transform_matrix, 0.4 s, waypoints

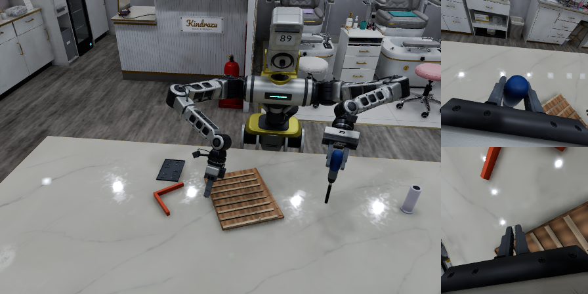R 541 -247 60, 40 -20 -89, -91 -1 -41, 6. L 584 186 283, 83 -17 -53, -21 -98 0, 34. Base. Camera 1492 -57 940, -82 -12 -57, -15 99 0
right matrix: -0.077 -0.912 0.403 0.541 -0.980 -0.006 -0.201 -0.247 0.186 -0.410 -0.893 0.060; gripper: 0.006
left matrix: 0.517 -0.208 0.831 0.584 -0.114 -0.978 -0.174 0.186 0.849 -0.005 -0.529 0.283; gripper: 0.034
base: 0.000 0.000 0.000

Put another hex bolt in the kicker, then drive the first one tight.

right matrix: 0.397 -0.790 0.468 0.565 -0.865 -0.492 -0.097 -0.208 0.307 -0.366 -0.878 0.061; gripper: 0.000
left matrix: 0.516 -0.208 0.831 0.583 -0.114 -0.978 -0.174 0.186 0.849 -0.004 -0.528 0.283; gripper: 0.000
